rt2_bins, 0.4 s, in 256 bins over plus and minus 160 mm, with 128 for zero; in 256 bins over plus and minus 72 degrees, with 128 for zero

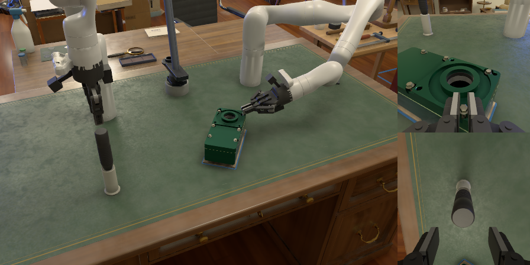R 475 -400 291, 0 0 -100, -100 0 0, 54. L 388 123 111, -17 -94 -31, -99 17 1, 8. Camera 1319 -482 829, -73 32 -60, 40 91 0

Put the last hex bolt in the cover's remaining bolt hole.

0 128 129 85 128 128 128 93 128 128 125 128 128 128 203
